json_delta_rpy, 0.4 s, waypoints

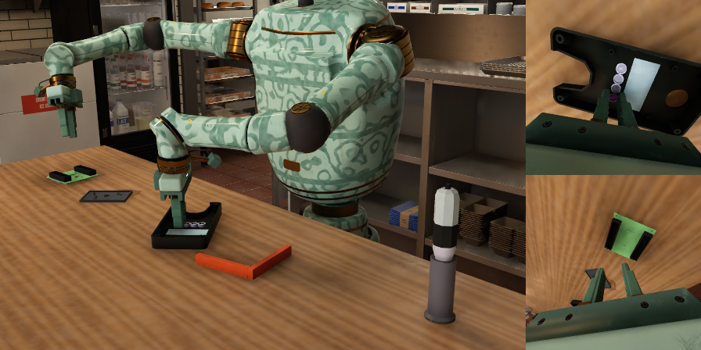R 512 -506 891, 13 34 -93, -74 -59 -32, 30. L 501 12 778, -9 -10 -99, 70 71 -13, 15. Base. Camera 1209 1150 1266, -61 -74 -28, -76 64 -2

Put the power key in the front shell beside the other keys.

{"left": {"position": {"x": 1.1, "y": 0.8, "z": -1.7}, "rotation": {"roll": 1.4, "pitch": -1.1, "yaw": 0.0}, "grip": 0.00}, "base": {"forward": -0.1, "left": -0.1, "turn_left": 0.0}}
